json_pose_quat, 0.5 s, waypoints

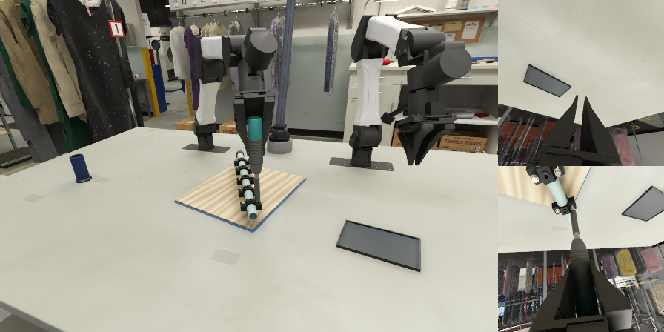R 463 74 176, 66 29 -69, -40 92 0, 31. L 313 402 128, 40 13 -91, -31 95 0, 12. Camera 971 268 381, -84 -35 -41, -37 93 -4
{"right": {"position": [0.463, 0.074, 0.176], "rotation": [0.384, -0.185, 0.901, 0.081], "gripper": 0.031}, "left": {"position": [0.313, 0.402, 0.128], "rotation": [0.214, -0.155, 0.964, 0.035], "gripper": 0.012}}

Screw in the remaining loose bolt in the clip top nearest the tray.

{"right": {"position": [0.463, 0.073, 0.176], "rotation": [0.379, -0.189, 0.902, 0.080], "gripper": 0.021}, "left": {"position": [0.313, 0.403, 0.127], "rotation": [0.213, -0.151, 0.965, 0.032], "gripper": 0.013}}
